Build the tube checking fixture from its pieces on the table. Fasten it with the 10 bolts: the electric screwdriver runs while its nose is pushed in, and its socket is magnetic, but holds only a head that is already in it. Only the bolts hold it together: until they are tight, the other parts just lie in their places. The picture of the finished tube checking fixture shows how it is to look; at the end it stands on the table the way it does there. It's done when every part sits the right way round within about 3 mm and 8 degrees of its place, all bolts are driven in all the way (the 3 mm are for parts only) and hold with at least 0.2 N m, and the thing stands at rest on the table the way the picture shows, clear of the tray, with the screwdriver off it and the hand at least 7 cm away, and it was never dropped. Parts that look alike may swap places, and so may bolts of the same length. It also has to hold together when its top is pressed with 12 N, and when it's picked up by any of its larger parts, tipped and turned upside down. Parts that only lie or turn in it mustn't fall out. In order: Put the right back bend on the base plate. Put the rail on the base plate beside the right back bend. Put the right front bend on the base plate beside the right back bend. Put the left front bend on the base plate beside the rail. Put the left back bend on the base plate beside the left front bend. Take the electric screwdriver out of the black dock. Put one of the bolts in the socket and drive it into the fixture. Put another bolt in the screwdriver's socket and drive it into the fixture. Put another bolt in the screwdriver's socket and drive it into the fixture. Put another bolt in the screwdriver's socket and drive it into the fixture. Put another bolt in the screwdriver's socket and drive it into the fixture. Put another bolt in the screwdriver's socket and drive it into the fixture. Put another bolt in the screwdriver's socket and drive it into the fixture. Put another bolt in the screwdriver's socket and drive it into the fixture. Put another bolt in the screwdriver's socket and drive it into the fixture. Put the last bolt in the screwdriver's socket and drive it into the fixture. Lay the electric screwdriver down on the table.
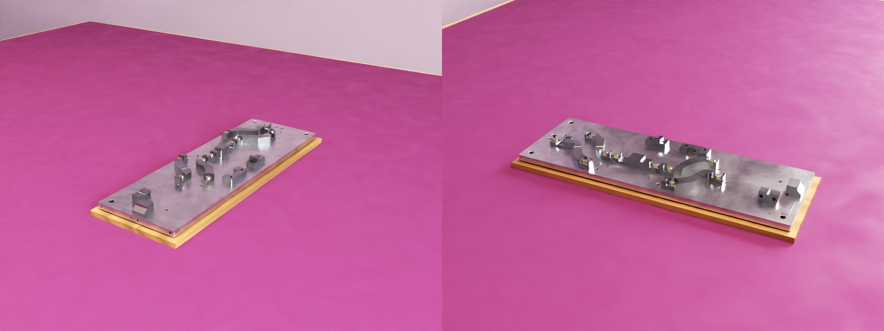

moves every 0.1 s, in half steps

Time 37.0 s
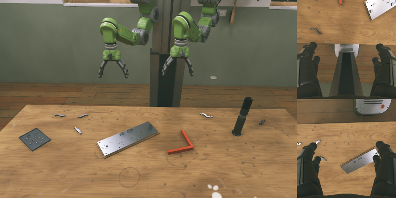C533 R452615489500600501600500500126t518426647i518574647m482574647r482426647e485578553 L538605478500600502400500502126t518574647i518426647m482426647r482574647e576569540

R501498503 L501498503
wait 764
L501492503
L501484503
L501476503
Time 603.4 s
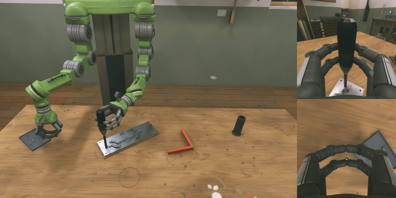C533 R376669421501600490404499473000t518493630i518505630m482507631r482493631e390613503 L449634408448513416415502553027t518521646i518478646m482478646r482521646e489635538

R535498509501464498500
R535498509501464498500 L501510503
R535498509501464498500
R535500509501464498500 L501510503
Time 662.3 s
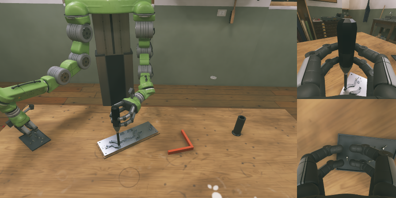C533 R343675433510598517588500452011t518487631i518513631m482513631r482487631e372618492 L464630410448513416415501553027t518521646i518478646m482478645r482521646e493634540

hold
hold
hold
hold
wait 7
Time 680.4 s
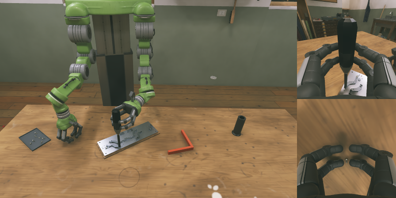C533 R398679425510599495449500414011t518486630i518513631m482513631r482486630e395619507 L465635410448513416415501553027t519521646i518478646m482478645r482521646e493637540

Li501542476m501541477r501457474
R501496503i500501500 L501506503i501543476m501541477r501457474
R498494504 L501504503i501543476m501541477r501457474
R493492506502500505500 L500498504i501543476m501541477r501457474
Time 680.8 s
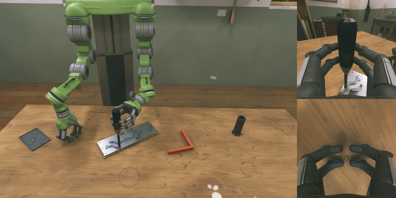C533 R398679426509599495449500414011t518486630i518514631m482513631r482486630e395619508 L465634410448513416415501553027t519521646i518478646m482478645r482521646e493637540

R483494512507500510500 L499494502i501543476m501541477r501457474
R476496518509500513500 L499488502i501543476m501541477r501457474
R471498520510500516500 L501480503i501543476m501541477r501457474
R476500518509500515500t500501500i500498499m500498499r500502499 L500468504i501543476m501541477r501457474
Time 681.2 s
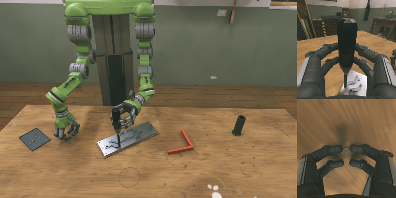C533 R392678429499600501449501414012t518486630i518514631m482513631r482486630e396618507 L465633410448514416415501553027t518521646i518478646m482478645r482521646e493636540

R486504511t500503499i500495498m500496498r500504498 L501454503i501543476m501541477r501457474
R494506508503500503500r500504498 L500458504i501543476m501541477r501457474
R498508505t500500501i500500501m500501501r500500501 L501472503i501543476m501541477r501457474
Rt500499501 L502480501i501543476m501541477r501457474
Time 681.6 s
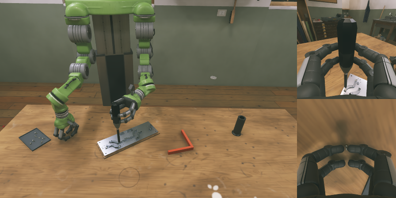C533 R391680430497600503449501414006t518488630i518511630m482511630r482489630e396618507 L465625410448514416415501553027t518521646i518478646m482478645r482521646e493634539

Li501543476m501541477r501457474
Li501543476m501541477r501457474
R501500503t500499500r500499500 Li501543476m501541477r501457474
Ri500502500 Li501543476m501541477r501457474
Li501543476m501541477r501457474
Li501543476m501541477r501457474
Li501543476m501541477r501457474
Ri500501501 Li501543476m501541477r501457474
Rt500500501 Li501543476m501541477r501457474
Li501543476m501541477r501457474
Li501543476m501541477r501457474
